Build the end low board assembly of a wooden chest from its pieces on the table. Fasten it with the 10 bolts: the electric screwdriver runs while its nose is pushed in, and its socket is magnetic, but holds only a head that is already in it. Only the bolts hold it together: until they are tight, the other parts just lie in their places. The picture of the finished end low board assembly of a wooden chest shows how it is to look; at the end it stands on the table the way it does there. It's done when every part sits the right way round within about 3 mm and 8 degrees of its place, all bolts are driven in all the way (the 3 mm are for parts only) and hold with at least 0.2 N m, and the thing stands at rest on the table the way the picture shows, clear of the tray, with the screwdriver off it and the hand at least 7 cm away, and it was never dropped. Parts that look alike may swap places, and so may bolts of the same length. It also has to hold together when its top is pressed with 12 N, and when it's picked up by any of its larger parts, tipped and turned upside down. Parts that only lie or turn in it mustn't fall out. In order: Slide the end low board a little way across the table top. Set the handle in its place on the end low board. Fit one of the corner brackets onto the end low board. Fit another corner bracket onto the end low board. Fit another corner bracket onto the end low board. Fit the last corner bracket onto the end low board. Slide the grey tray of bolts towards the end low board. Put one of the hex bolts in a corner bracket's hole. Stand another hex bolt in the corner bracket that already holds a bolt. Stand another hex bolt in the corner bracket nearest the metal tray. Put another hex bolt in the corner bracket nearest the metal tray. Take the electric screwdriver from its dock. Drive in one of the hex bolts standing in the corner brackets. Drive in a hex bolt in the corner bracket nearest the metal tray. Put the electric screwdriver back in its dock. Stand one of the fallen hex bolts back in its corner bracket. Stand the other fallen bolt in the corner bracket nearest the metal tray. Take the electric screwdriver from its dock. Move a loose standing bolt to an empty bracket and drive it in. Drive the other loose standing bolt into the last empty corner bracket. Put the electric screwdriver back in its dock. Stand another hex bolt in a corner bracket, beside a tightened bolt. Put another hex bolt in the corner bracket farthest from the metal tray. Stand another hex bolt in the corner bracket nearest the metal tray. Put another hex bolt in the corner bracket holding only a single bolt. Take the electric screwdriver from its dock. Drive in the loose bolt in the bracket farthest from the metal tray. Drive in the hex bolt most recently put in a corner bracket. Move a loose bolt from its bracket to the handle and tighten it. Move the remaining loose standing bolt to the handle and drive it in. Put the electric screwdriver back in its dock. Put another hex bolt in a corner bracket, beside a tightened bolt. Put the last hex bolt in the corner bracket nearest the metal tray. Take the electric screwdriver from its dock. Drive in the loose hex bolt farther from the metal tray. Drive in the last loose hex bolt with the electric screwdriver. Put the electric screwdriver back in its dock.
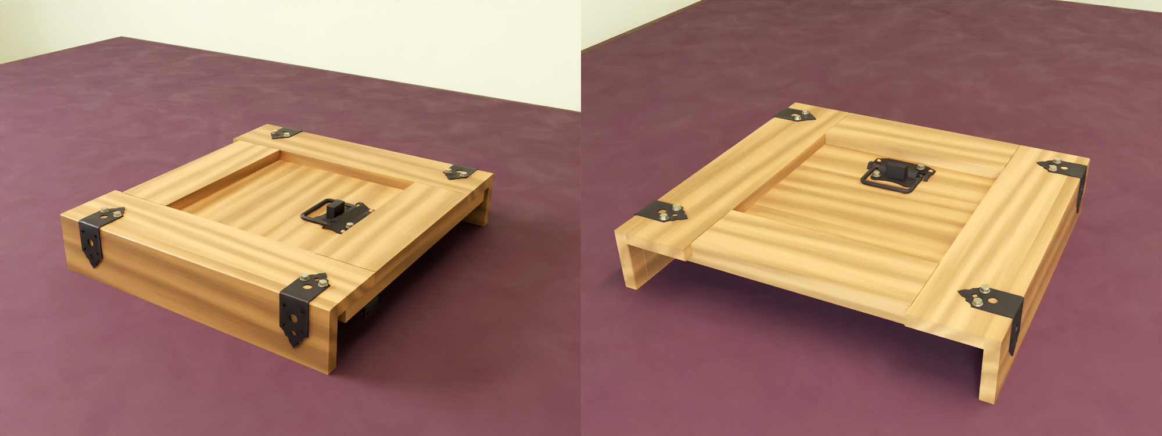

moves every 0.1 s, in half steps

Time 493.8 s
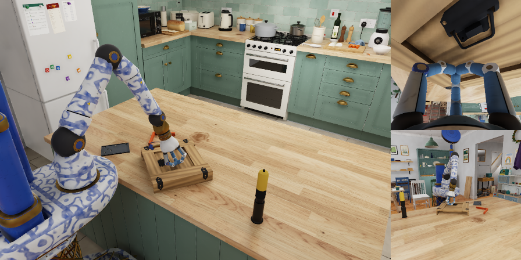C530 R482704528532595494562484576000t500492632i507504632m493504632e420572515

R503496494511534509500
R503496494514542512500
R504498493515546513500
R505500490515546513500
R505500490514546515500m504497497
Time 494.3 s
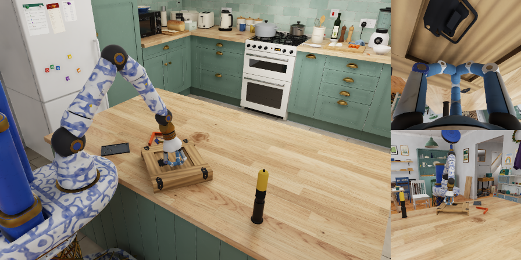C530 R483704526519598496589484544000t500492632i507504632m493504633e427571508

R503500492511548515500
R503500492508548514500
R504500493507548516500
R504498493507546513500
R504500493505542512500
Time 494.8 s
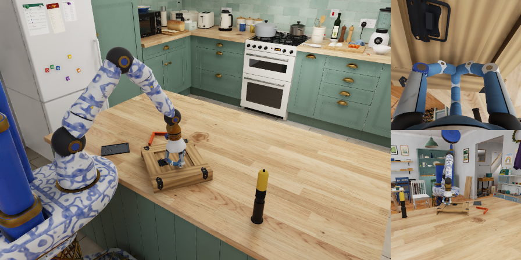C530 R484704522505600498600495501000t500492632i506504632m493504633e433572505

R503500494504534510500
R503500494504524510500
R502502493503514506500
R503506489501508501500i496497497
R503506489
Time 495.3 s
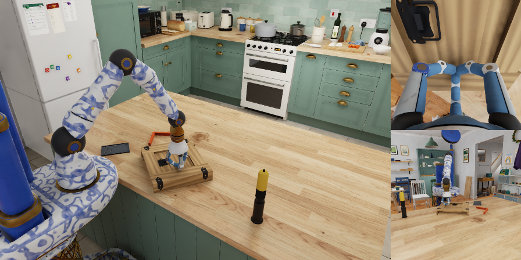C530 R485705520500600500599500484000t500492632i506504632m493504633e436574503

R503502492
R503500492
R504500493
R503500494
R501498499
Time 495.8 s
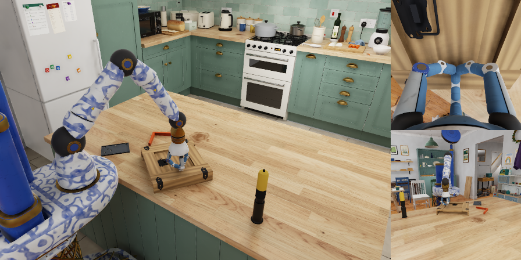C530 R486706518500600500599500484000t500492632i507504632m493504633e437574502

R498494504
R495488510
R485482516
R474478525501504501500
R453482541506512500500
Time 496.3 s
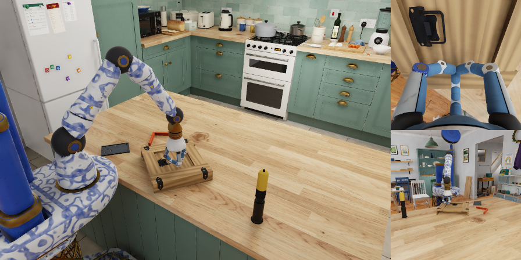C530 R482701522499600501598501482000t500492632i507504632m493504633e433571503

R436490557510520502500
R421496565513524502500
R418500565513524502500
R414500566513524502500
R413498570513524502500
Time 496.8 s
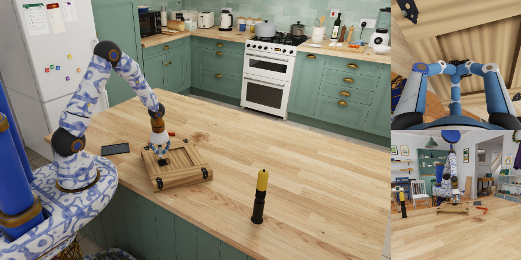C530 R460701540500599511592505461000t500492632i507504632m493503633e422567506

R417498566513524502500
R423500561513522502500
R439500549511518503500
R453500535508512503500
R474500519504506502500
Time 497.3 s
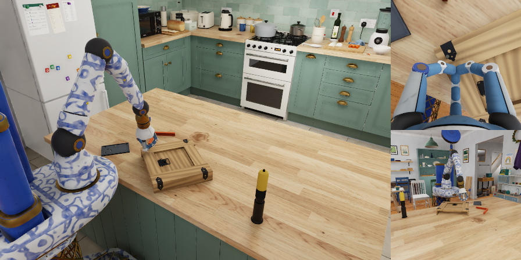C530 R443701553501598520584510447000t500492632i507504632m493503633e414566510

R490500507
hold
hold
hold
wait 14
R500500503
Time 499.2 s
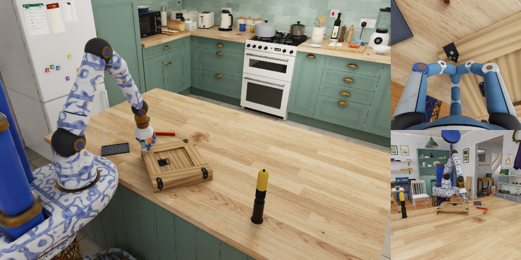C530 R443701553501598520584510447000t500492632i507504632m493503633e413566510

R501502510
R504504519
R505504520
R505504520
R505504517i497496497
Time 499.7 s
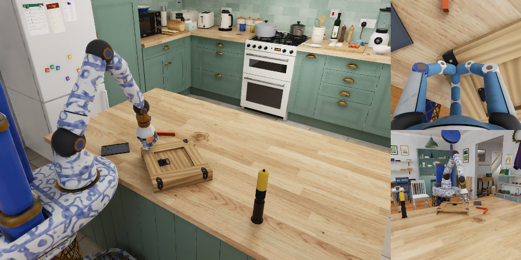C530 R444702557501598520584510447000t500492632i507504632m493503633e413567513

R504506513m504497497
R503506509501500499500
R500506503i496497497
hold
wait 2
Ri496498497
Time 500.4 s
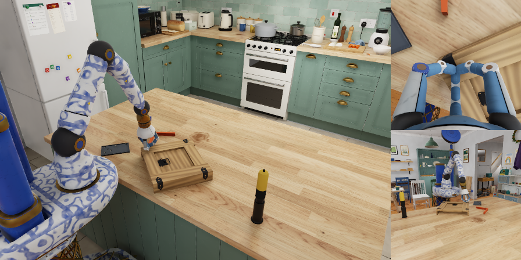C530 R444704559501598521584510447000t500492632i507503632m493503633e414569514

hold
hold
R501500501
hold
R500502500
hold
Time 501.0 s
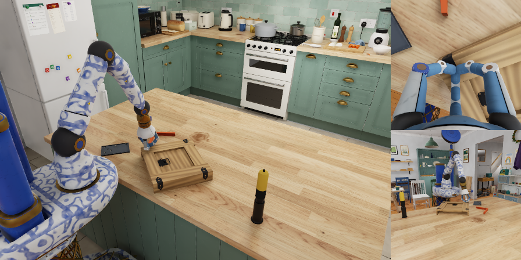C530 R444704559501598521584510447000t500492632i507504632m493503633e414569515

hold
R499500501
hold
R500502500
hold
hold
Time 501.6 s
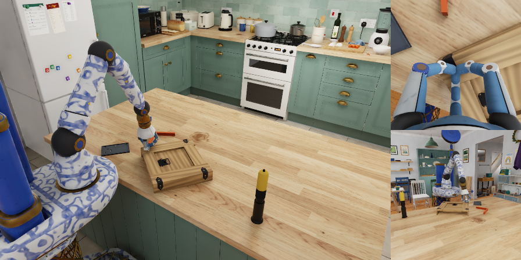C530 R444704559501598521584510447000t500492632i507504632m493503633e414569515

R500500500
hold
R500502500
hold
R500500500
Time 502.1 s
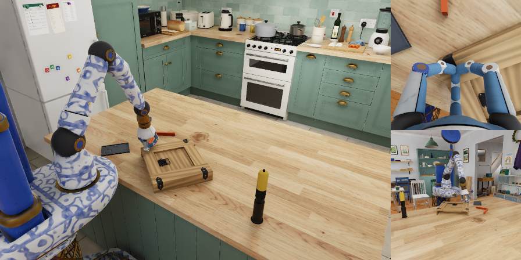C530 R444704559501598521584510447000t500492632i507504632m493503633e414570515

hold
R500498500
hold
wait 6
R499500499m504496496
R500502497
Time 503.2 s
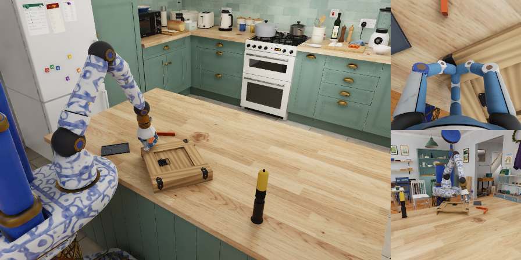C530 R444704559501598521584510447000t500492632i507504632m493503633e414569515

hold
hold
R501500501i496498497
hold
R501502501m504497496
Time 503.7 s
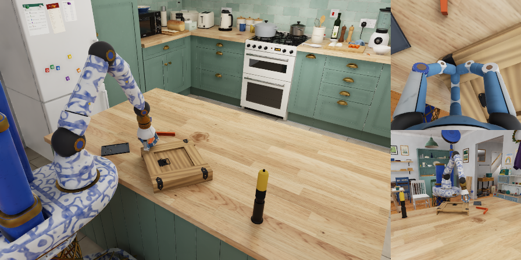C530 R444705559501598521584510447000t500492632i507504632m493503633e414570515

R499502501
hold
R499500499
hold
R501500499
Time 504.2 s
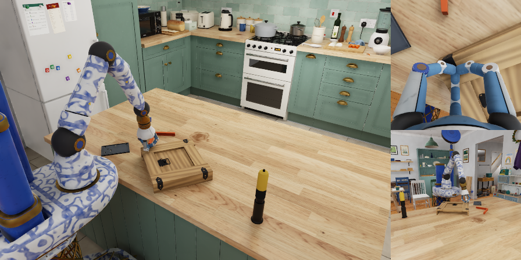C530 R444705559501598521584510447000t500492632i507504632m493503633e415570515

hold
hold
R500500500
hold
hold
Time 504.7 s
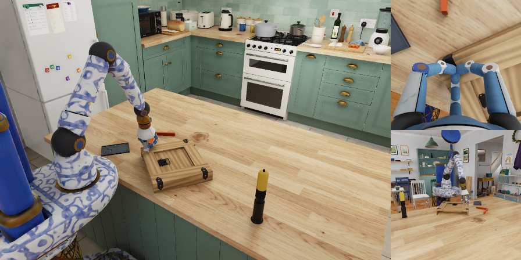C530 R444705559501598521584510447000t500492632i507504632m493503633e415570515

Rm505498496
hold
R499500499
R500502497
hold
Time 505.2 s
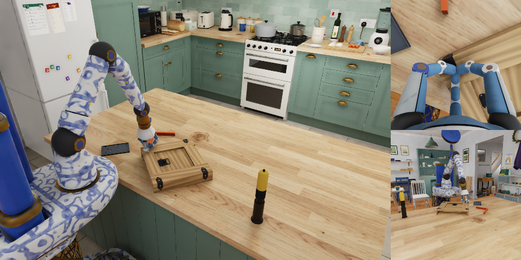C530 R444705559501598521584510447000t500492632i507504632m493503632e415570515

hold
R501502501t500503499
hold
R499500501
hold
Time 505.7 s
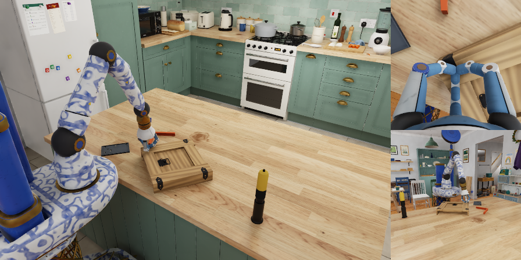C530 R444705559501598521584510447000t500492632i507504632m493503632e415570515

hold
R499500499
hold
R500502497
hold
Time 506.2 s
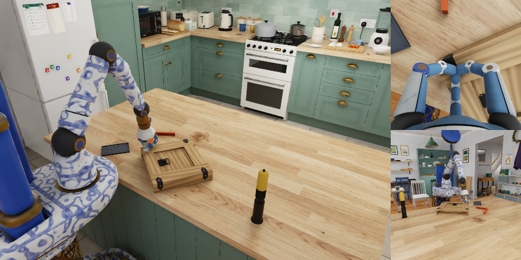C530 R444705559501598521584510447000t500492632i507504632m493503632e415570515

R501500499
Rt500502499
hold
hold
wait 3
Ri497498498m504498497
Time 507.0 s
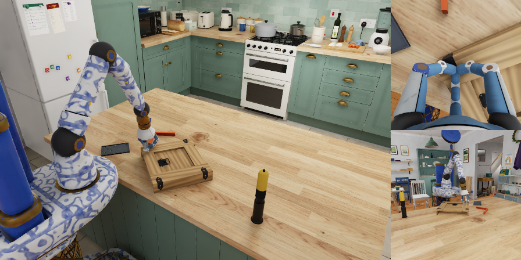C530 R444705559501598521584510447000t500492632i507504632m493503633e415570515

Rt500501500i499499499m502499499
Rt500499500i501500500m499500500
Ri501501500m499501500
Rt500498500i502501500m498501500
Rt500497500i503502500m497502500
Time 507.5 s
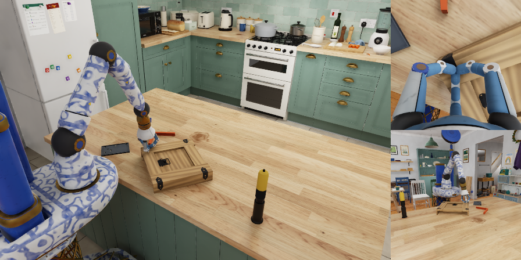C530 R444705559501598521584510447003t500491632i508505632m491504633e415570515

Rt500495500i504502500m496502500
Rm496502500
Rt500497501m497502500
Ri501501501
hold
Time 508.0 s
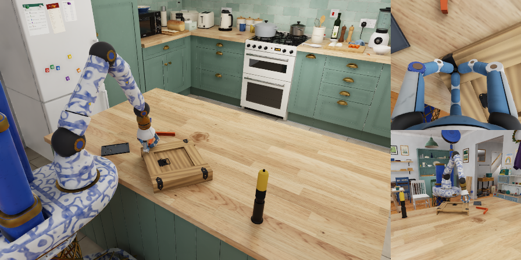C530 R444705559501598521584510447011t500486632i511507632m488506632e415570515

hold
hold
R500496500
R500488500
R500484497497500500500
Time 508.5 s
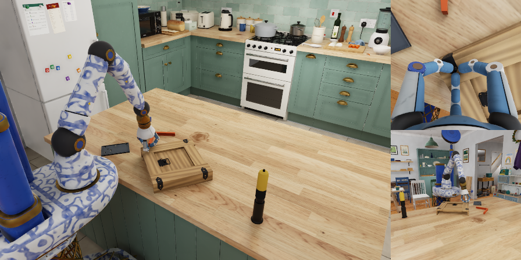C530 R444704559501598521584510447012t500486633i512507633m487507632e414569514

R500484494493500501500i501500500
R498486489486500502500
R498488480477500502500
R498488477474500502500
R499490482476502501500e461512525
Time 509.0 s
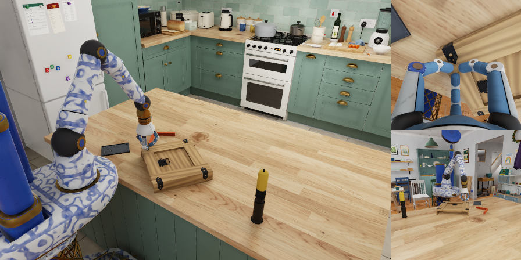C530 R443700554499600505584503446013t500486633i513507633m487507632e406569518

R499494487484502501500
hold
hold
hold
hold
hold
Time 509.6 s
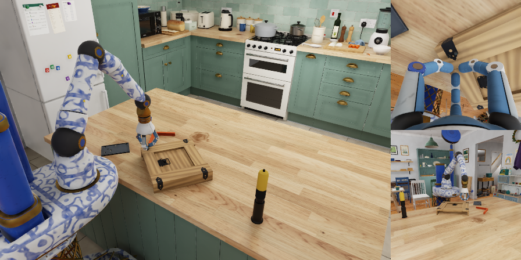C530 R443700552499600500584501445013t500486633i513507633m487507632e403570520

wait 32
R500498500
R501488499
R501478499
R501476499
R500482500
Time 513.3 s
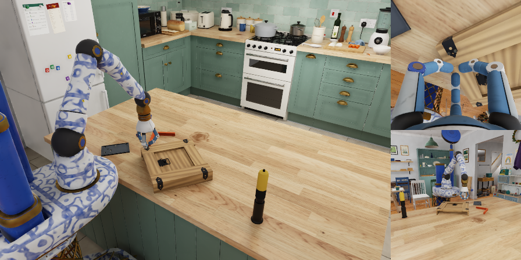C530 R443696552499600500584501445013t500486633i513507633m487507632e402568518

R499490501
R500496500
hold
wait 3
Rt500493506i506503506m495504506
Rt500474515i523513515m478514515
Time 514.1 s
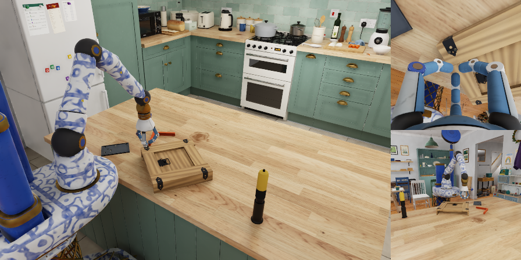C530 R443695552499600500584501445015t500485634i513508634m486507634e401568517

Rt500450516i540523516m460524516
Rt500448508i550529508m450529508
Rt500458500i536521501m464521501
Rt500477496i523513496m477513496
hold
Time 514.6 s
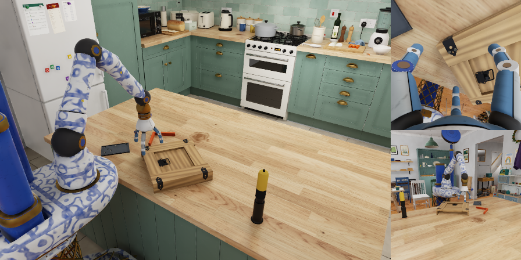C530 R443695552499600500584501445138t500422648i567538648m434539648e401568517

Rt500496499
Rm498501500
hold
B500498500
B500489500
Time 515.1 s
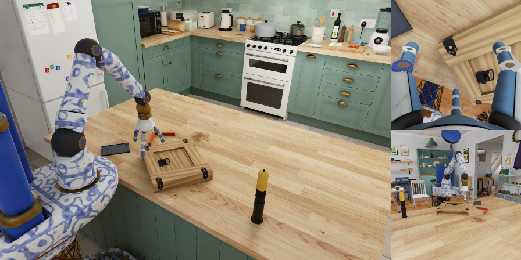C530 R444695552499600500584501445142t500418647i571540646m429541647e402568517

B500476500
B500463501
B501455501
B501452501
B500453501
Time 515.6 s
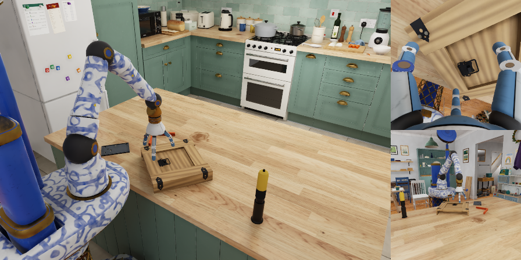C530 R457695542499600500584501445142t500418647i571540646m429541647e417568506

B500461501
B500472500
B500486500
hold
hold
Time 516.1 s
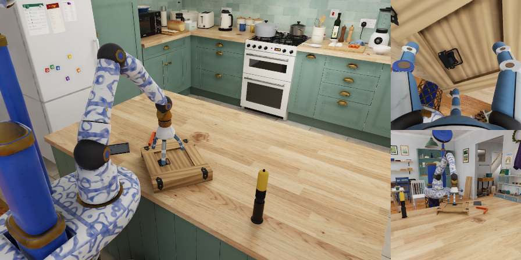C530 R469695534499600500584501446142t500418647i571540646m429541647e427568499

hold
hold
hold
hold
hold
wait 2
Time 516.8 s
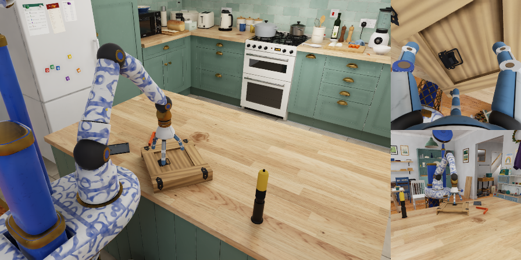C530 R469695534499600500584501446142t500418647i571540646m429541647e427568499

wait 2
R506494495t500502500i497499501m502499500
R521482481t500507502i491495503m509495503
R537468466t500515504i480489506m519489506
R551454453t500527505i465480504m535480505
R557446444t500526503i466480501m534480502
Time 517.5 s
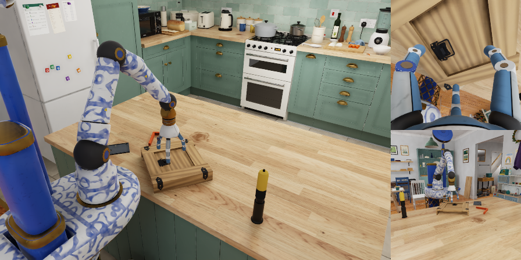C530 R476689527499600500584501446111t500433651i553530652m446531652e430564493

R562442440t500529499i462478494m538478494
R565442443t500517496i479488492m522487492
R566442445t500494495i516509496m485509495
R564442446t500491496i523513499m478513498
R563442447t500486498i526515501m474515500
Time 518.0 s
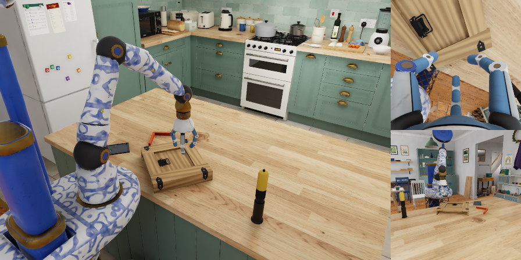C530 R493673512499600501584501446072t500450647i536520647m465521647e433558481

R563444447t500509499i500500499m499500499
R564444446t500505500i499500500m501499500
R564442446t500496500i504503500m496502500
R567442446t500485500i513508500m487507500
R567442446t500497500i502501500m498501500
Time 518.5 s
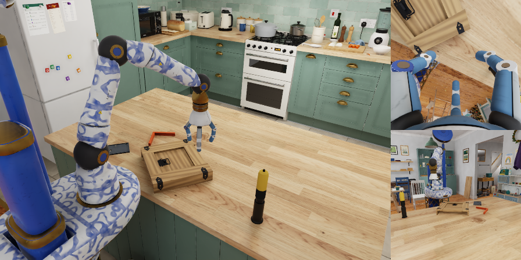C530 R510657498499600500584501446091t500446647i546527647m454526647e438557475

R569446445t500498500i503501500m497502500
R570452441t500499500i501501500m499501500
R575464436
R576476432
R572492431
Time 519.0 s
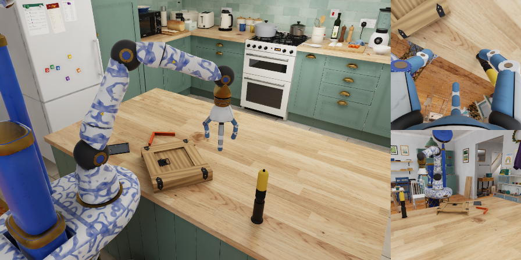C530 R530646481499600500584501445099t500442647i549529647m450529647e449560473

R569500431
R574504429
R576504429
R576502429
R574502429
